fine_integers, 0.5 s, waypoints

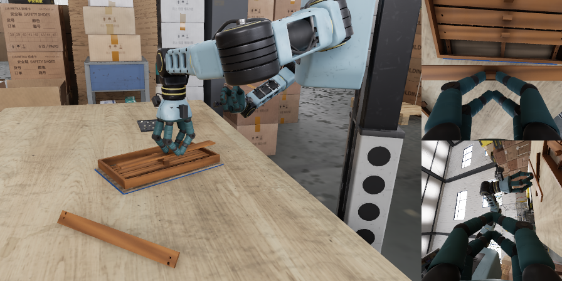R 328 -37 185, 13 93 34, -16 36 -92, 0, tips 19 -3 130, 19 5 131, -19 5 130, -19 -3 130. L 413 246 98, 0 0 -100, -59 -81 0, 12, tips 19 12 130, 19 -16 130, -19 -4 129, -19 7 129. Base. Camera 136 1051 411, 21 -92 -32, -97 -23 2
32751,-3738,18505,-12001,2130,623,0,1856,-266,13016,1857,535,13076,-1857,468,13032,-1857,-343,13039,41340,24577,9783,29864,-9697,-20,1156,1857,1213,13041,1857,-1563,13020,-1857,-367,12912,-1857,698,12938,0,0,0

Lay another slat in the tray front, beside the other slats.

32645,-3375,18565,-12068,2190,730,0,1856,1088,12222,1857,-1680,11757,-1857,-1625,11800,-1857,1716,11718,41227,24897,9745,29839,-9690,18,0,1857,-11,12526,1857,603,11943,-1857,1374,11898,-1857,-1049,11998,388,-3018,-392
